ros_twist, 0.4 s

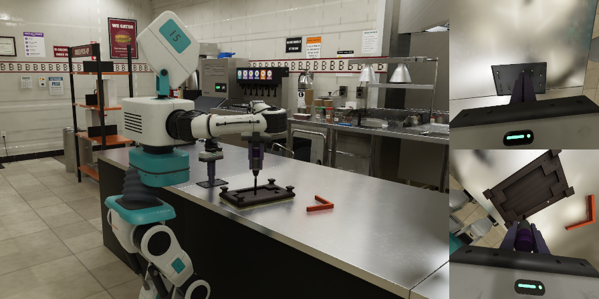R 405 -208 179, 0 0 -100, 71 -70 0, 33. L 426 166 18, 1 0 -100, -100 -6 -1, 2. Base. Camera -668 -1424 588, 58 79 -20, 80 -60 0

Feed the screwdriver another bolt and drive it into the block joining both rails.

right_twist: {linear: {x: -0.001, y: 0.000, z: -0.018}, angular: {x: 0.00, y: 0.00, z: 0.00}}
right_gripper: {position: 0.000}
left_twist: {linear: {x: 0.025, y: -0.054, z: 0.067}, angular: {x: -0.27, y: -0.24, z: 0.09}}
left_gripper: {position: 0.000}
cmd_vel: {linear: {x: 0.000, y: 0.000}, angular: {z: 0.000}}
